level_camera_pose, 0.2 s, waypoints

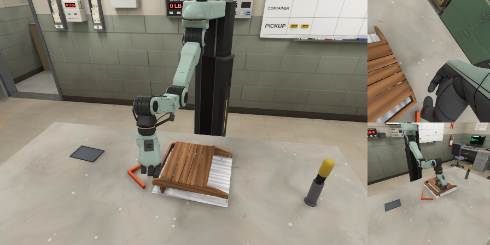R -128 624 665, -13 94 31, 17 33 -93, 4, tips 22 40 128, 24 73 131, 8 53 90, -14 49 79. Base. Camera 768, -1 53 85, 100 1 0
R468656416487594531517533407004t500500500i500500500m500500500r500500500 B500500500

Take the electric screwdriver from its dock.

R468656416487594530516532407000t545527498i502512499m498511521r499504515
